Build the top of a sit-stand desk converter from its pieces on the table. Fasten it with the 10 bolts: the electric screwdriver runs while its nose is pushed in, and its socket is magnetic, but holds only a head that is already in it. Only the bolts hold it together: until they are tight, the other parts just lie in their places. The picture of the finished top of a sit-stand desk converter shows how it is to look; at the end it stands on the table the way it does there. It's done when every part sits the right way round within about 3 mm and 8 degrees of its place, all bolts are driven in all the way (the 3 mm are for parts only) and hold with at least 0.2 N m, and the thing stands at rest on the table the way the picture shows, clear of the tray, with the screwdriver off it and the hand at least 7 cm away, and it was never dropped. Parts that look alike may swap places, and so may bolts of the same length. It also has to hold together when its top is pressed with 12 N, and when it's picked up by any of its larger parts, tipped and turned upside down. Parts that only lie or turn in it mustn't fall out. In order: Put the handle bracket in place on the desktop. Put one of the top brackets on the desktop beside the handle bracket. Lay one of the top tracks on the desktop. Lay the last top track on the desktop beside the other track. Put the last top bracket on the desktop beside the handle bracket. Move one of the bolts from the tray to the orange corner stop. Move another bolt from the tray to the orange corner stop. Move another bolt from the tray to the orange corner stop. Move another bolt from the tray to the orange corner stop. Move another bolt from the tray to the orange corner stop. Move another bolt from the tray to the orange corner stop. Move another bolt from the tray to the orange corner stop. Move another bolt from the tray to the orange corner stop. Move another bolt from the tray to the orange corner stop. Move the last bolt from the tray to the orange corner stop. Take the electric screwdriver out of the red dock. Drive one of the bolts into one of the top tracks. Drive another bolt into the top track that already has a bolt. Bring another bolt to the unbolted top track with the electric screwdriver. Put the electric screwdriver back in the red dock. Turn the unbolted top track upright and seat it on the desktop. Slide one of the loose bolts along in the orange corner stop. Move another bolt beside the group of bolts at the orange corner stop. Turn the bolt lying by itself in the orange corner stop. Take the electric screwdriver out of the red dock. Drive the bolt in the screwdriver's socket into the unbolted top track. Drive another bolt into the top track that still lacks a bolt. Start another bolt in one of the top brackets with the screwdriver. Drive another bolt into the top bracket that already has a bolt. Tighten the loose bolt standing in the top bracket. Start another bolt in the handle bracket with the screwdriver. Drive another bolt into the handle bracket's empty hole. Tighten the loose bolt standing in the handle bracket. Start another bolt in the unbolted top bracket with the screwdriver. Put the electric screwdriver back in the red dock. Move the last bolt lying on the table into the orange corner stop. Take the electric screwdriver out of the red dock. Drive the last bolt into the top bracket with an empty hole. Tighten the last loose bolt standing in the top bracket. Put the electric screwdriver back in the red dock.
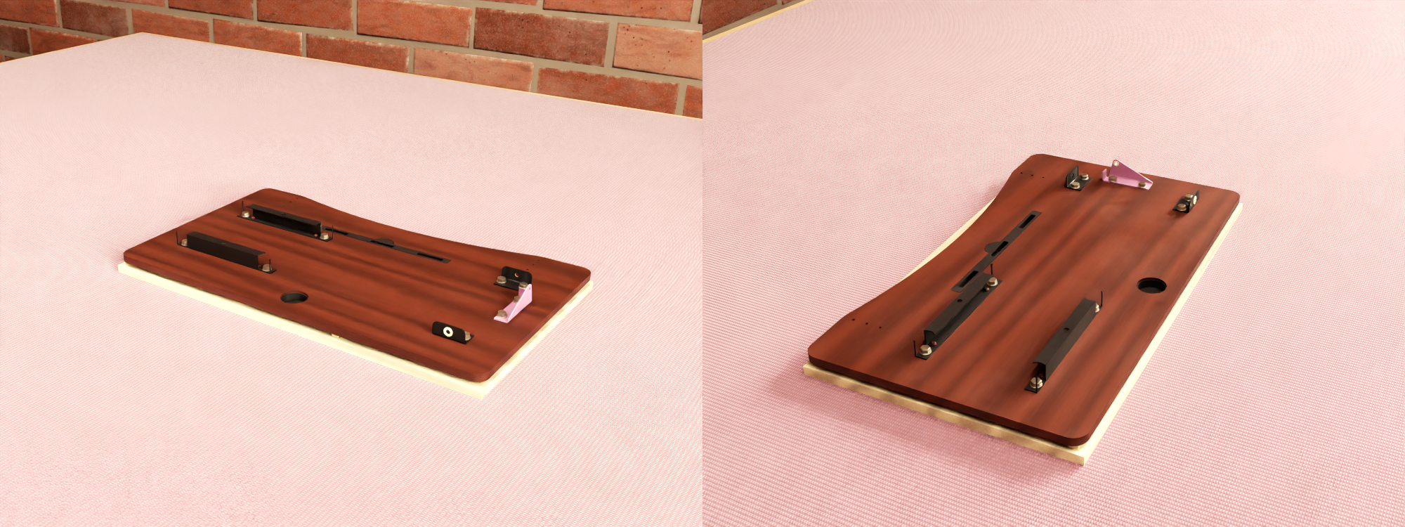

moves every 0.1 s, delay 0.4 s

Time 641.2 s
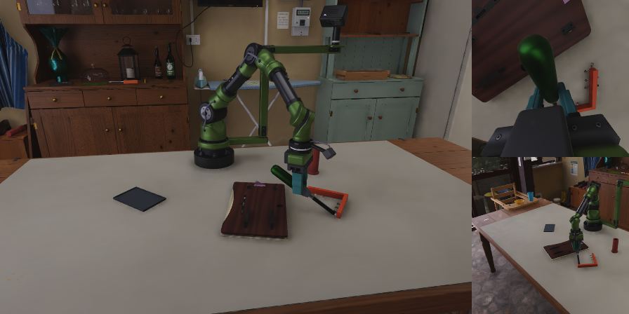C521 R549614467505600504549494587032e519519527

Re505502503
hold
hold
hold
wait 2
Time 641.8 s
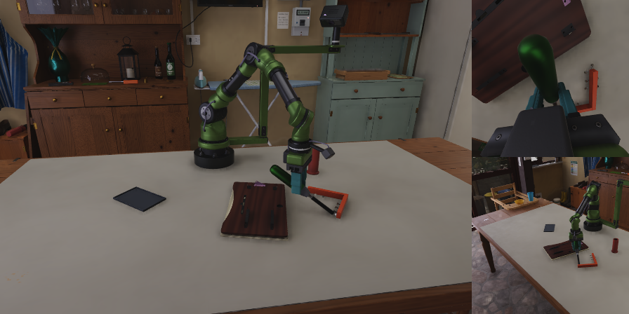C521 R548614467505600504549494587032e520519528

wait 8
R500499500501500500500
R500499501504502498500
R500499501506505497500
R501498501507506496500
R501499501507505497500
R501501501505503498500
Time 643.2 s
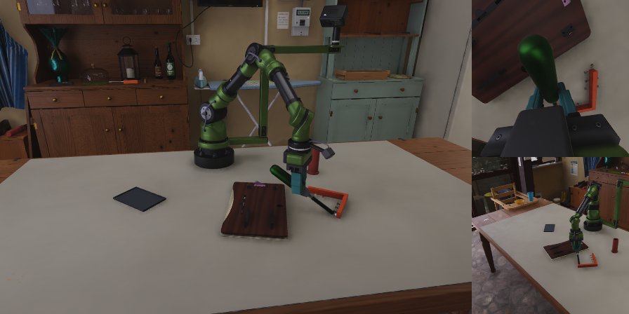C521 R548614467505600504549494587032e520519528

R502501500
R501501500
hold
hold
